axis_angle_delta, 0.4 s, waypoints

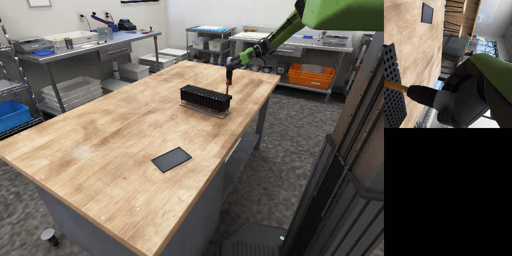R 291 -613 269, 84 -27 -46, 31 95 0, 26, tips 14 26 124, 23 68 125, 6 67 125, -11 43 56. Base. Camera 274 539 606, 16 -83 -54, -98 -19 0

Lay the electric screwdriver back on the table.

position: -0.1 0.0 -0.1; rotation: 0.96 0.25 -0.08 0.4; gripper: 1.1; thumb: 0.8 3.6 -1.5; index: -0.2 -1.7 -0.5; middle: -0.1 -1.4 -0.6; ring: 0.0 -0.1 0.0
base: 0.0 0.0 0.0
